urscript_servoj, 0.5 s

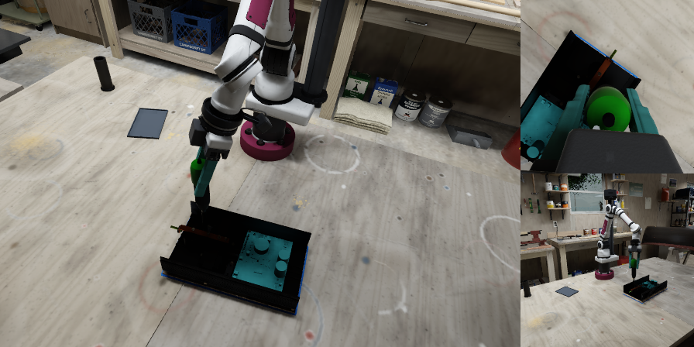R joints -7 15 111 -35 55 59, 392 -16 959, 18 -23 -96, -81 -59 -1, 37. Camera 760 214 1432, -67 -20 -72, -36 93 8
servoj([-0.1158, 0.2628, 1.9383, -0.6085, 0.9521, 1.0369])
rq_move(137)

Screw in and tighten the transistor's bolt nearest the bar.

servoj([-0.1335, 0.2759, 1.9413, -0.6262, 0.9448, 1.0717])
rq_move(190)
